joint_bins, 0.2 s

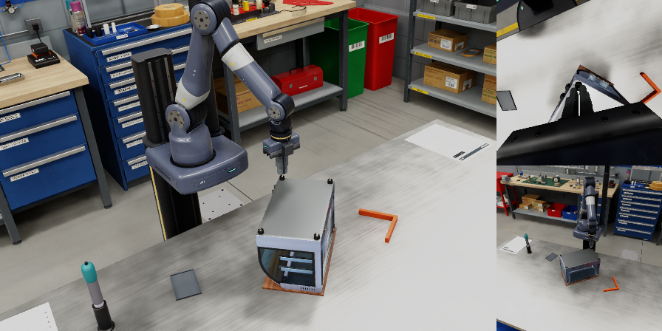R joints -27 29 107 2 46 28, 372 164 231, -5 0 -100, 4 100 0, 6. Torso joints 590. Base. Camera 1556 -665 1088, -75 44 -50, 55 83 -9

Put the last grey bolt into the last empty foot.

128 128 129 128 127 128 0 128 128 128 128
